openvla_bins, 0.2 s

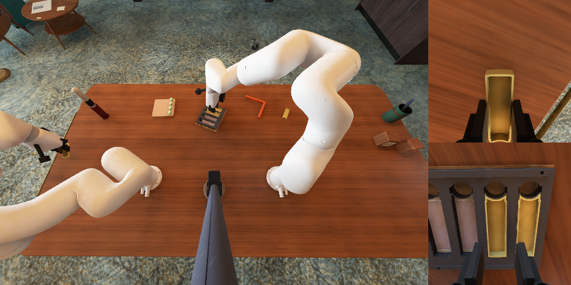R 1 -202 867, 0 42 91, 41 -83 38, 31. L -777 30 777, -1 42 91, -93 34 -16, 22. Camera 786, 0 -42 -91

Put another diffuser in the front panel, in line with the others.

155 121 114 129 136 145 108 141 103 108 128 127 127 39
